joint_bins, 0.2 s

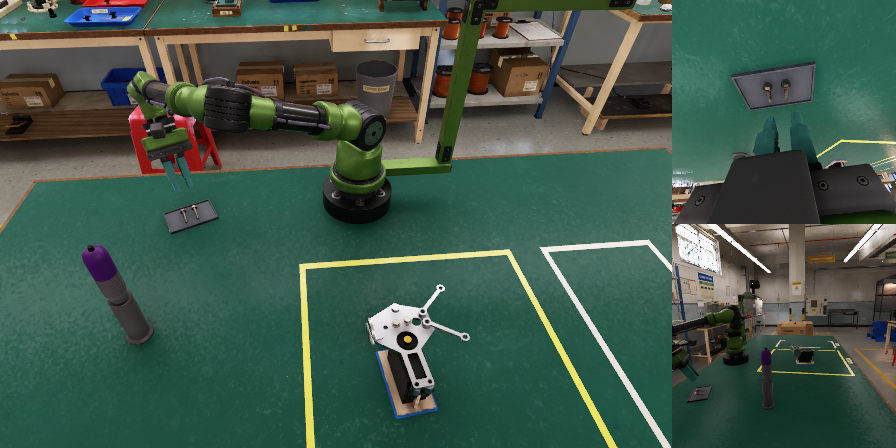R joints 55 65 -76 93 24 130 -35, 3 -410 84, 41 21 -89, -45 90 0, 19. Camera 801 -128 683, -73 7 -68, 9 100 0

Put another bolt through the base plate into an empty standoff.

139 137 130 134 138 135 125 50
